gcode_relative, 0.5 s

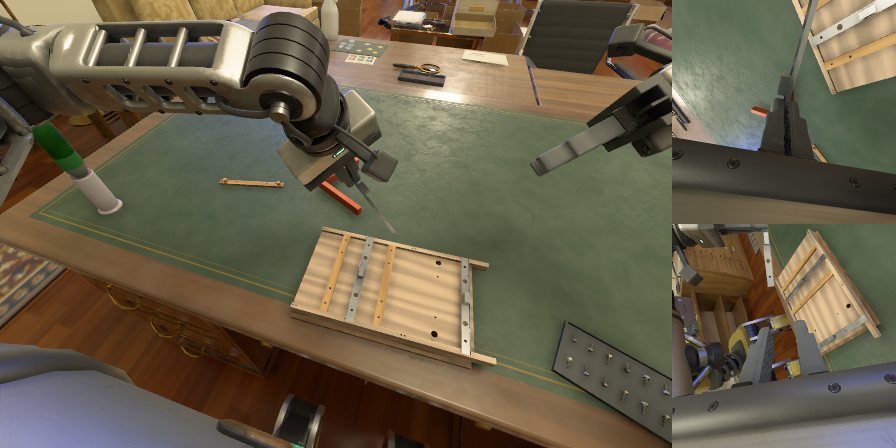R 448 -141 253, -37 72 -59, 69 -21 -69, 24. L 430 98 187, 47 -16 -87, -62 64 -45, 3. Base. Head 17 50. Camera 113 23 462, 61 19 -77, 29 -96 0

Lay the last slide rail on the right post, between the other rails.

T1 G91 G1 X6.9 Y41.5 Z-4.6 A3.1 B8.5 C-10.4 S23.9
T2 G91 G1 X12.1 Y-63.5 Z19.6 A3.2 B-6.0 C-16.6 S0.0
